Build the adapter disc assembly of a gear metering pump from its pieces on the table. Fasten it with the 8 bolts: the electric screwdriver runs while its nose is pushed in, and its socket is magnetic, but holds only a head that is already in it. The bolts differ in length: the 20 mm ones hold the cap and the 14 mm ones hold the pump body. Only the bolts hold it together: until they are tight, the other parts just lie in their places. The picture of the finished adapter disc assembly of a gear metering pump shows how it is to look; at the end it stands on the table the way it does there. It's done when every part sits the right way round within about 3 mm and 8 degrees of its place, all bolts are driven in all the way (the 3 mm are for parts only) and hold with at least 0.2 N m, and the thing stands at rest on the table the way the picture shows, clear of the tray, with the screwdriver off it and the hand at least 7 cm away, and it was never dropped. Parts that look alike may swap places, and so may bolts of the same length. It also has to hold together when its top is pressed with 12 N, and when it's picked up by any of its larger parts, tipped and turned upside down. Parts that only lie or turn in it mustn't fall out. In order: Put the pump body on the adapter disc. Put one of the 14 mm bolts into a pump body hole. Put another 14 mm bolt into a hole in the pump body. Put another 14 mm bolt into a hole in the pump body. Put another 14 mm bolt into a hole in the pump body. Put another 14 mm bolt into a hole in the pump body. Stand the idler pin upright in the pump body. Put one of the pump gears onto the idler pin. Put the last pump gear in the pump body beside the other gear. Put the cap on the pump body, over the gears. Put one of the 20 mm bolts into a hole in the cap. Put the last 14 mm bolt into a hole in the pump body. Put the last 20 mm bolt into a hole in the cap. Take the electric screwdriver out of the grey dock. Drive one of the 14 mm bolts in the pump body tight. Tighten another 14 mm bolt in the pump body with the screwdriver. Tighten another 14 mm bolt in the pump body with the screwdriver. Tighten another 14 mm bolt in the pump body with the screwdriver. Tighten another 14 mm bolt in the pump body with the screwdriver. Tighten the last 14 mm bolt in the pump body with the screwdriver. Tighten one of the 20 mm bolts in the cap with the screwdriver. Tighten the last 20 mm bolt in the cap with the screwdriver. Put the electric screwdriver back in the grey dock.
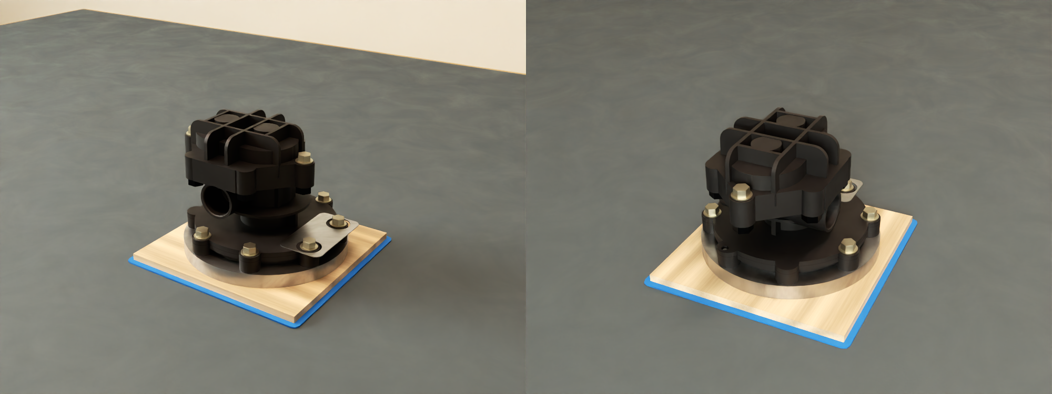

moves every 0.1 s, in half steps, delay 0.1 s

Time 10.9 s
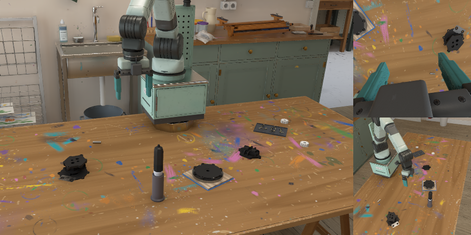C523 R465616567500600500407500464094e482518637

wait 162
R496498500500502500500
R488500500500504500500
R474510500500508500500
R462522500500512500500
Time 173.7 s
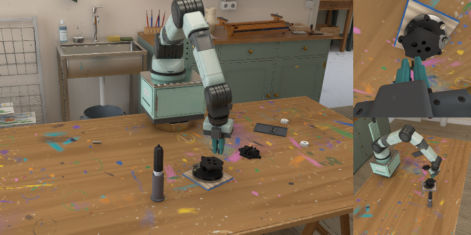C523 R537666563514596525408504538011e505554603

R436544459532536482500
R456546472526528484500
R468548484520522486500
R484540496512514490500
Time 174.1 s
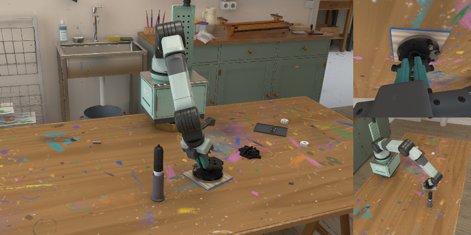C523 R526675556532586539419504559011e492573595

R494532502506508496500
R502520504
R502514506500502500500
hold
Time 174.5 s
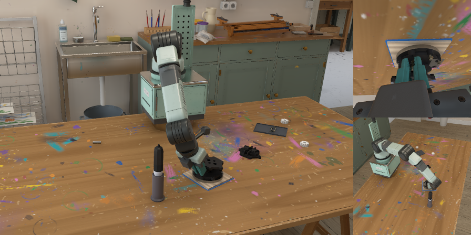C523 R525681557536584540422504562011e490577593

hold
hold
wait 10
R502502500
R502506502
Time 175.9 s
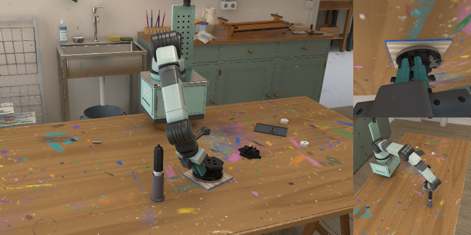C523 R526681557536584540422504562011e490577593

R502508502
R502508502
R502508500
R500508500
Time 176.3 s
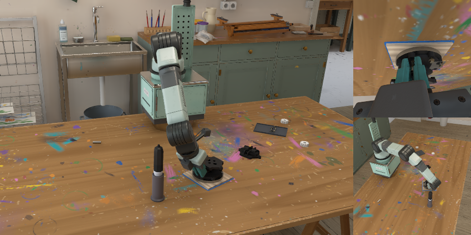C523 R526682557536584540422504562011e491579593

R500506500
R500504500
R500504500
hold
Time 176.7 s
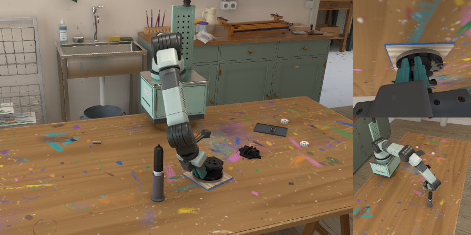C523 R526683557536584540422504562011e491579593

hold
hold
hold
hold
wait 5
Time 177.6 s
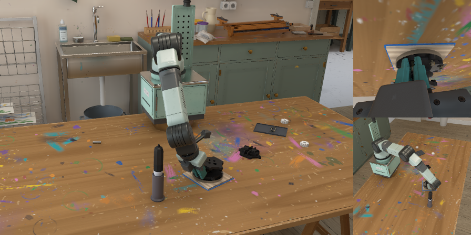C523 R526684557536584540422504562011e491579593

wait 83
R500502500
hold
R500504500
R500504500
R500504500
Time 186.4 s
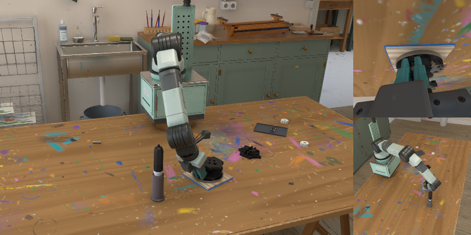C523 R526684557536584540422504562011e491580593

R500504500
hold
hold
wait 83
R500500500500500500514
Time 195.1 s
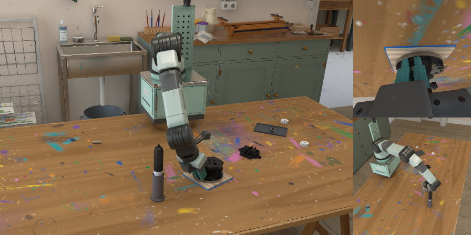C523 R526685557536584540422504562011e491580593

R500500500500500500506
hold
hold
hold
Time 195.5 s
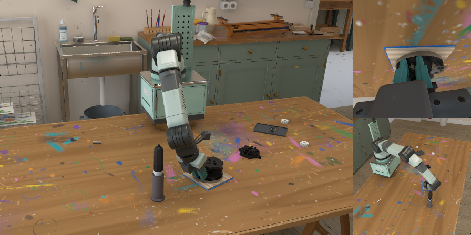C523 R526685557536584540422504562017e491580593

R498494498
R498486496
R494474494
R488464496e486474506
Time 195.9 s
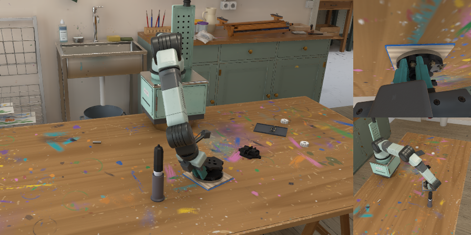C523 R525681556536584540422504562017e491579593

R480448498500502500500
R474432500500504500505
R468420506502506500500
R458414510502508500500
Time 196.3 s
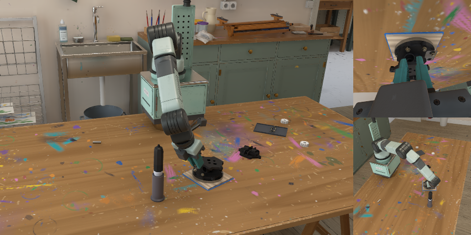C523 R520668557537584539423504564022e486567596

R450412516502508498500
R444414519502510498500
R440414523502510500500
R434416525502512500505
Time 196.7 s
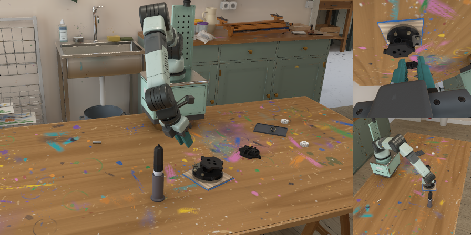C523 R508649561540584537428504570022e479551605

R430424529504512498500
R430432533504514498503
R428436535502514498500
R422438539502514498503
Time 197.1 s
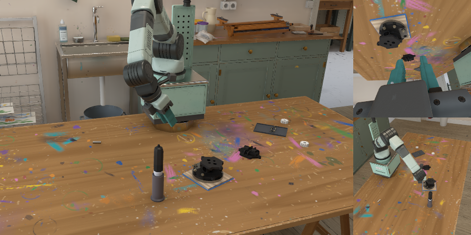C523 R492633567545583533436504577030e471539615

R420446543504516498500
R416452547504516498504
R416462549504516498500e464470550
R411470553504518498504
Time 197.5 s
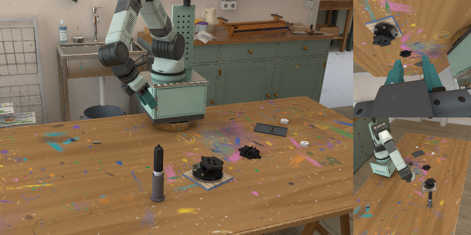C523 R474623578550582529446503584037e463531626

R415484557502518498500
R413494563502518498500
R419508561502518498500
R417522565504518498503
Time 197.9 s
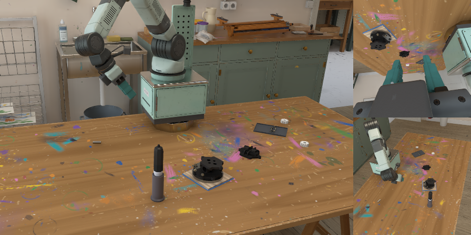C523 R456621590555580523459503591041e456527635

R423536565504518498500
R429546561502518498500
R435556559502516498500
R439560557502516498500
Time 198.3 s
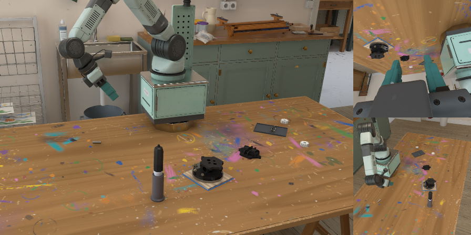C523 R440631604559579517471502596044e447530639

R445568555502516498500
R447574555502514500500e442538513
R453580552500512500500
R458584550500512498500
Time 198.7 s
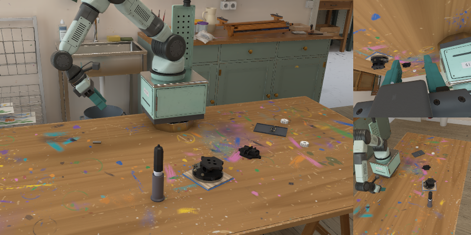C523 R428649617562578510483501599044e434538641

R462590546502512498500
R466590538500510500500
R470592536500510500500
R476586528500508500500
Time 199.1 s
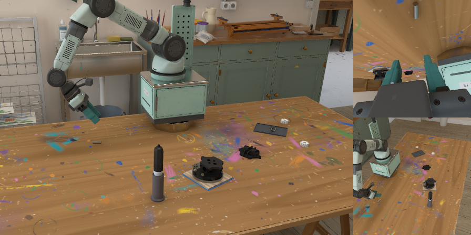C523 R421666625564577506490501599044e422552642

R482574520500506500500
R488556512
R494540506
R500524504
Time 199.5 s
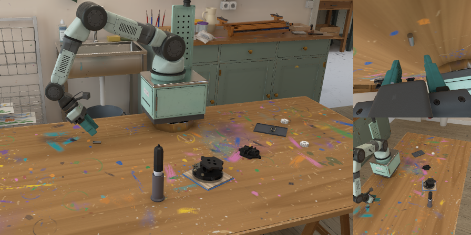C523 R418679628564576504492501600044e417563642

R500510502
R500502500
R500500498500502500500
hold
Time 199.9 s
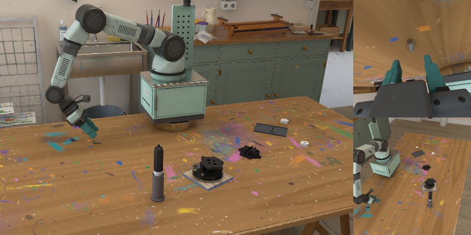C523 R419681628564577504493501600044e416564642

hold
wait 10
R500502502502500500495
R498506502
R498512502500502500485
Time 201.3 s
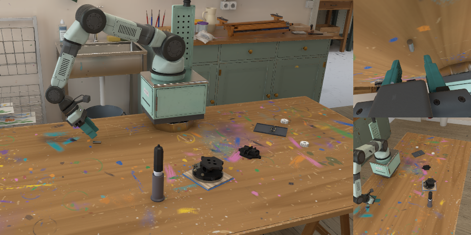C523 R418682628564577504493500600032e416565642

R498522502
R498526502500502500495
R498526502
R498520502500502500500
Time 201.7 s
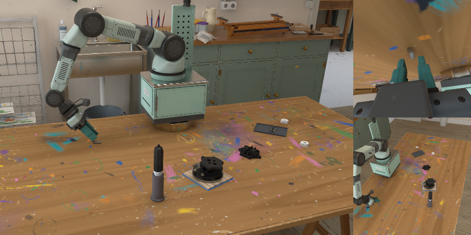C523 R418686628564577503495500600024e414569642

R500514500
hold
R500502500
hold
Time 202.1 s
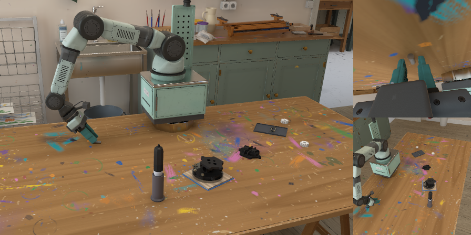C523 R418688628564577503495500600024e414570642

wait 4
R500502500
R500504500
R500506500
R500506500
R500506500
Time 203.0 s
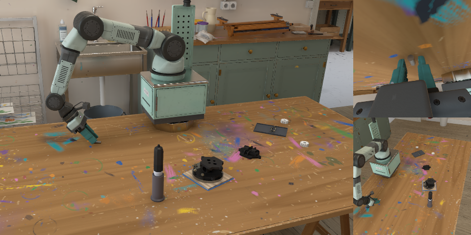C523 R418689628564577503495500600024e414571642

R500506500500502502500
R500506500
R500504500
R500500500
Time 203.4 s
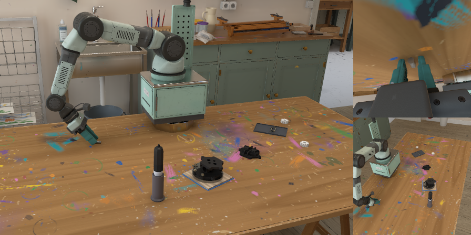C523 R418690628564577502496500600024e414572642

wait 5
R500500500500500500476
hold
R500502500
hold
hold
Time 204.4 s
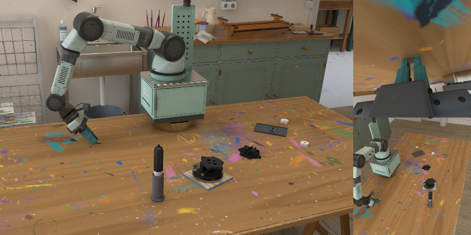C523 R418690628564577502496500600011e414572642

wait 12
R500498500
R500492500
R502482498500498500500
R504472496500496502500
R512462488500492506500
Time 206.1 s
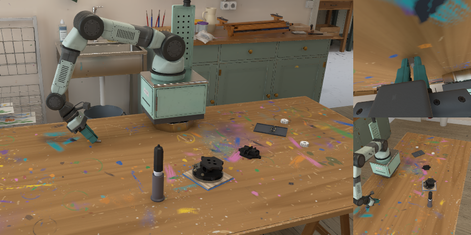C523 R418687628563577503495500600011e415568641

R520454480500486512500
R532452466498476520500
R546456454496468526500
R557462447494464528500
